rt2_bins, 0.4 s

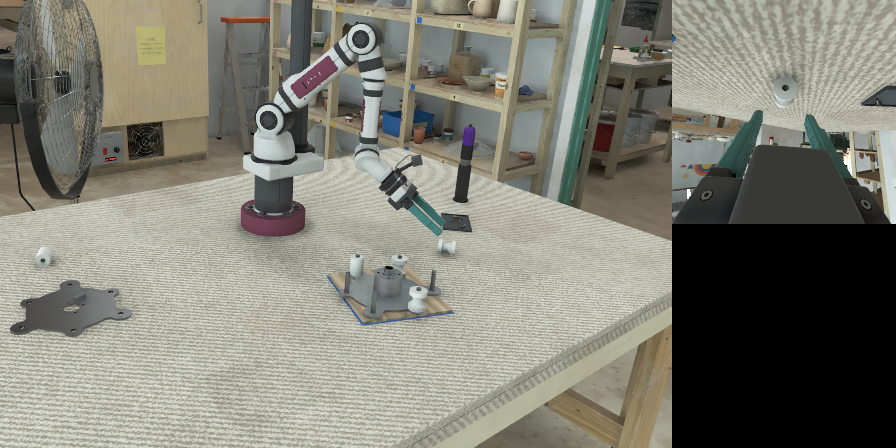R 358 245 829, 64 46 -62, -59 81 0, 57. Camera 1332 -920 1419, -70 60 -37, 63 77 6

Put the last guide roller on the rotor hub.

0 128 128 128 128 128 128 77
